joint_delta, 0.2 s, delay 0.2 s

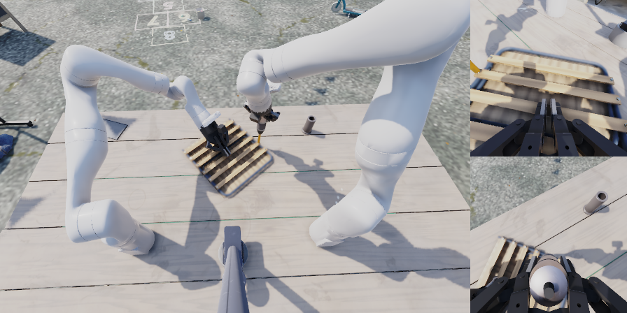R joints 35 21 -11 109 38 50 80, 459 -132 203, 38 -22 -90, -50 -86 0, 38. L joints -10 69 -48 87 1 56 106, 408 19 49, -53 -53 -66, -75 65 8, 6. Camera -92 -3 811, 52 -2 -85, -4 -100 0

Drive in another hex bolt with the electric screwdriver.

R500496499498498505502490 L502502504500503496499502
